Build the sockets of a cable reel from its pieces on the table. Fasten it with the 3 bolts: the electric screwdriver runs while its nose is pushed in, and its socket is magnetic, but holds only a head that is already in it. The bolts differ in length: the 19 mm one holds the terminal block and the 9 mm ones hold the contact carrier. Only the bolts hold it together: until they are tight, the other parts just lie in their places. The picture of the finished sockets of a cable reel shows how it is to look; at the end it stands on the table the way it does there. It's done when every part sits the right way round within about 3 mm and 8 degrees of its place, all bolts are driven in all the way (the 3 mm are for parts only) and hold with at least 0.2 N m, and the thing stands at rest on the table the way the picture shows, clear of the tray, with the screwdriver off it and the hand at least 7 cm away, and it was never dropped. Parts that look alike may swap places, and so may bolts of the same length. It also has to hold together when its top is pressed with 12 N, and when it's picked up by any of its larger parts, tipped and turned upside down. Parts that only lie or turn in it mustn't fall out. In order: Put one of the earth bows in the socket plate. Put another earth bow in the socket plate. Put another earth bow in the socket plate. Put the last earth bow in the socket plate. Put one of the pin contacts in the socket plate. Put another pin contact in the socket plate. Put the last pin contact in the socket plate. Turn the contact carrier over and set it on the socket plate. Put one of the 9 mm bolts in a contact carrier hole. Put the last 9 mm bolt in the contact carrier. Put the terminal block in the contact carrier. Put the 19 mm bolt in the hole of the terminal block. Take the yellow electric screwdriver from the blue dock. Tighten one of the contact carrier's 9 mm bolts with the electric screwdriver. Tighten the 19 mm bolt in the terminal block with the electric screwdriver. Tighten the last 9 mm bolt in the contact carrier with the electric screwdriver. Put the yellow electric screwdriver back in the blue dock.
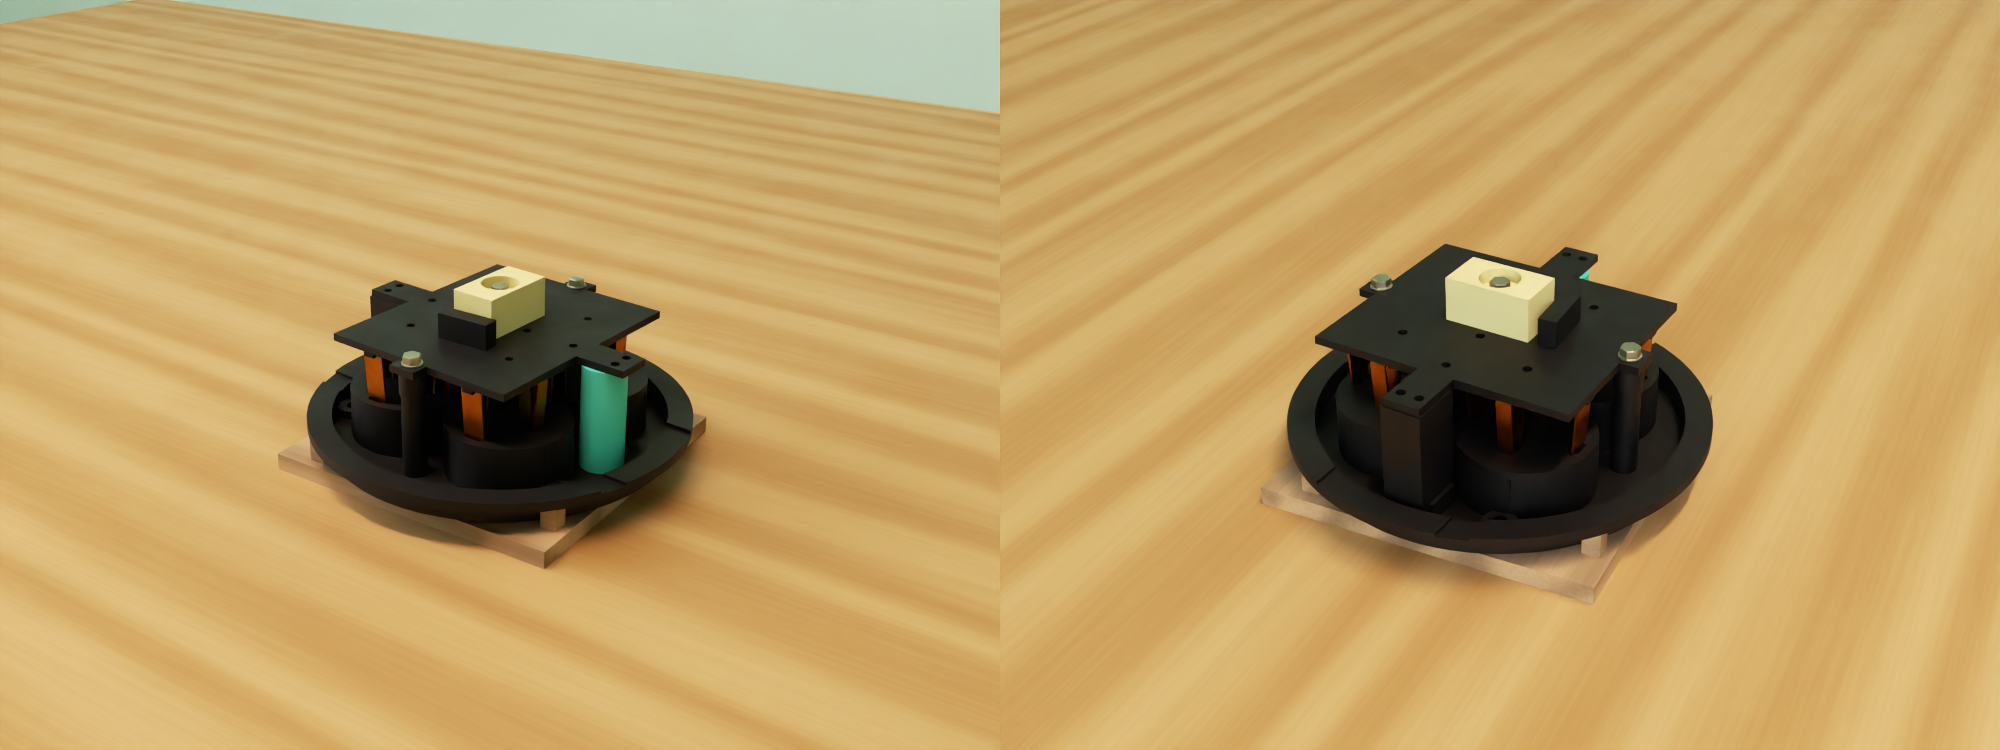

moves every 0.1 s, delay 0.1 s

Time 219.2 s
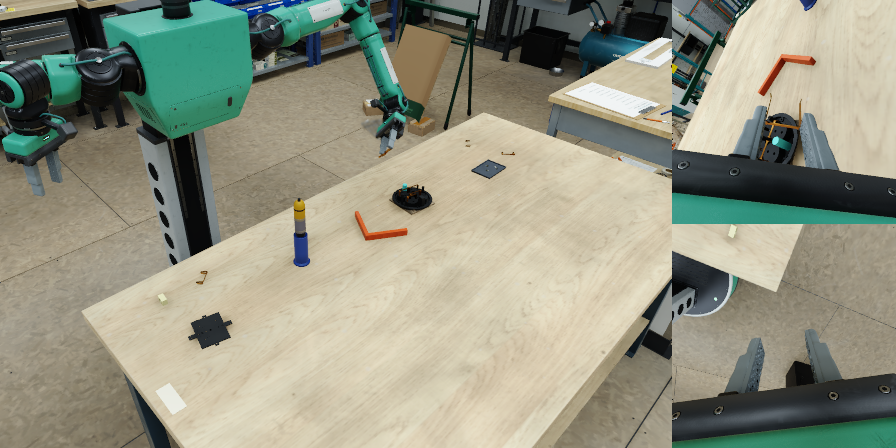C536 R354641474490599502477499403043e273601503 L542707642477535409453578542035e512611720

L509501508498521493500
L508501507499521494500
L507501505500520495500
L506500503501519495500
L505500501503519495500
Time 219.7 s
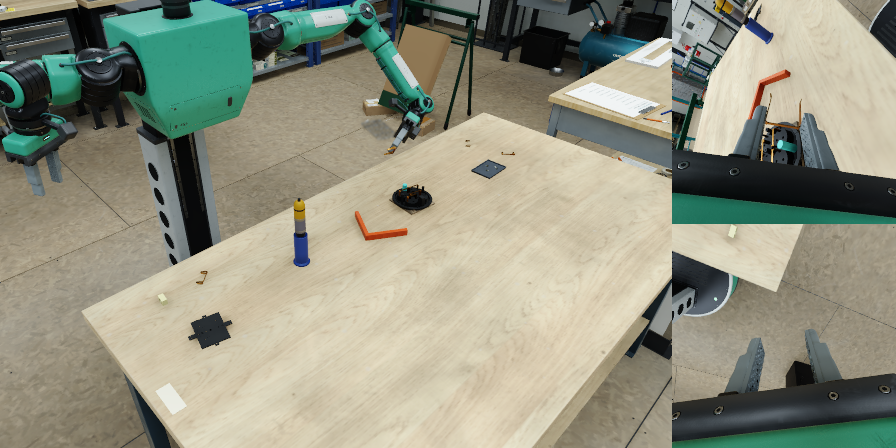C536 R354641474490599501477499403043e273601503 L547708646448537423482583552035e517621714

L504500500504518494500
L504501499504518493500e510508486
L503501498504518493500
L504501497504517492500
L503502497505517491500
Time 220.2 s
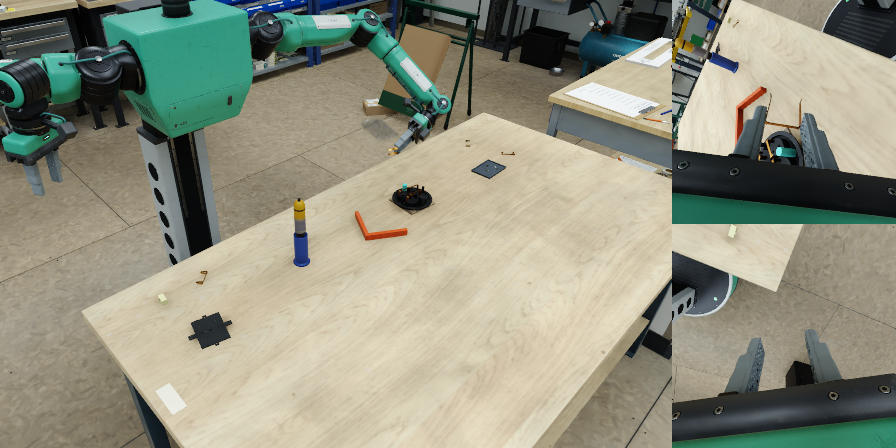C536 R354641474490599501477499403043e273599503 L550709646430547447510580559035e522626708

L504500496504517491500
L504500495503517490500
L504501495502518489500
L505501494502518488500
L506501495501518488500
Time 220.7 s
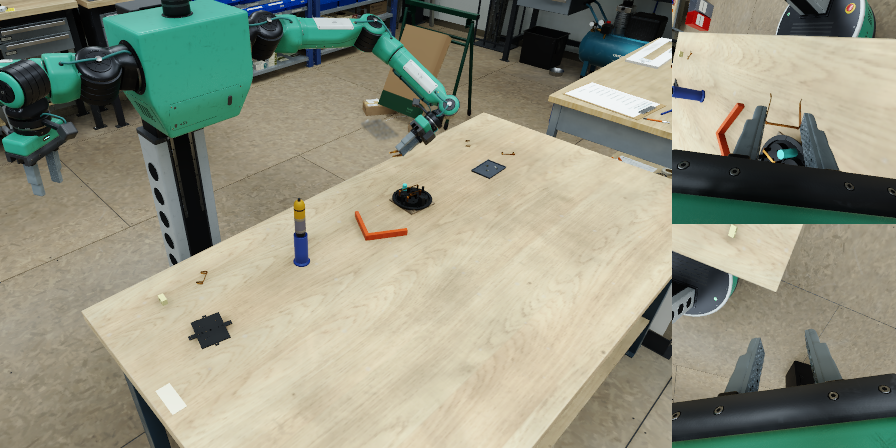C536 R354641474490599501477499403043e273600503 L552710643427563473542572555035e525628703

L505501495499518489500
L506501494498519489500
L506501493497520489500
L506501492496520489500
L506501491495520489500
